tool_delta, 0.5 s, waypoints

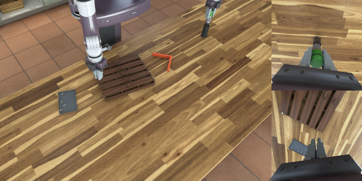R -180 846 785, 1 100 0, 87 -1 -49, 8. L 508 855 1359, -2 100 3, 85 0 52, 34. Base. Camera 1022, 1 77 63, 100 -1 0

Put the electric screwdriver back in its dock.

R500500500500500500501 L500500512500500500468 B500500500
